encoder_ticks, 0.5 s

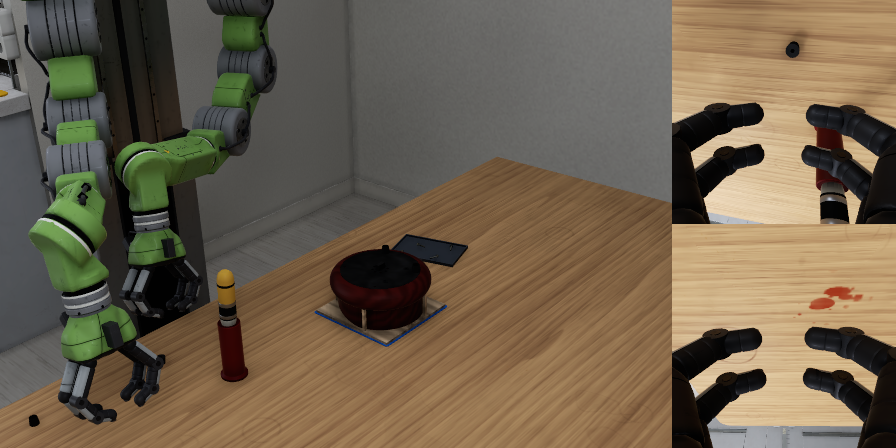R joints 32 17 51 35 42 -109 -87, 587 -485 164, 25 -2 -97, 0 100 -2, 30, tips 19 -23 131, 18 23 131, -18 23 131, -18 -23 131. L joints -64 -1 48 56 24 -107 7, 351 -249 110, 27 -16 -95, 2 99 -16, 30, tips 18 23 131, 18 -23 131, -18 -23 131, -18 22 131. Torso joints 739. Base. Camera 1472 -934 883, -64 63 -43, 72 70 -4
2417,2242,2632,2441,2526,810,1061,30,19,-23,131,18,23,131,-18,23,131,-18,-23,131,1323,2042,2599,2686,2321,827,2127,30,18,23,131,18,-23,131,-18,-23,131,-18,22,131,739,0,0,2048

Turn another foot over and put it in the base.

2465,2248,2726,2422,2605,684,1093,30,19,-23,131,18,22,130,-18,22,131,-18,-22,131,1318,2080,2495,2672,2308,952,1647,30,18,23,131,18,-22,131,-18,-23,131,-18,23,130,739,0,0,2048
